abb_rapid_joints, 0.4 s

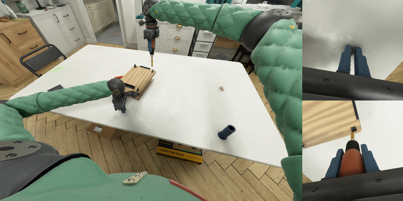R joints 99 4 -94 70 -81 91 -9, 853 197 270, -1 -2 -100, 97 -26 0, 34. L joints 35 65 -52 137 65 -95 -16, 495 296 16, 0 0 -100, -98 -19 0, 9. Torso joints 607. Camera 138 24 602, 63 15 -76, 24 -97 0
T_ROB_R: MoveAbsJ [99.1,4.1,-93.8,70.4,-81.3,91.1,-9.0], vmax, fine, tool0;
T_ROB_R: g_MoveTo 34.0;
T_ROB_L: MoveAbsJ [34.7,65.4,-52.4,137.0,65.2,-94.9,-15.8], vmax, fine, tool0;
T_ROB_L: g_MoveTo 8.8;
Set_torso [607.2];

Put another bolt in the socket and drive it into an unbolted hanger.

T_ROB_R: MoveAbsJ [99.1,4.1,-93.8,70.4,-81.2,91.1,-9.0], vmax, fine, tool0;
T_ROB_R: g_MoveTo 0.0;
T_ROB_L: MoveAbsJ [34.5,65.3,-52.5,136.8,64.9,-94.6,-15.9], vmax, fine, tool0;
T_ROB_L: g_MoveTo 9.4;
